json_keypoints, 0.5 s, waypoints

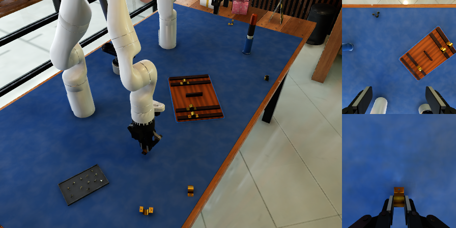R 433 -373 819, 0 0 -100, 100 9 0, 18. L 415 198 1113, 0 0 -100, 0 -100 0, 85. Camera 875 -878 1617, -40 60 -70, 84 55 0
{"right": {"points": [432.8, -372.8, 938.6, 414.1, -374.5, 818.6, 451.5, -371.2, 818.6]}, "left": {"points": [415.3, 198.0, 1233.1, 415.1, 145.3, 1113.1, 415.1, 250.7, 1113.1]}}

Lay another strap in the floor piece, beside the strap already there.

{"right": {"points": [492.4, -182.7, 955.6, 477.4, -175.7, 835.7, 506.0, -191.6, 835.6]}, "left": {"points": [415.3, 197.9, 1233.1, 415.1, 145.2, 1113.1, 415.2, 250.6, 1113.1]}}
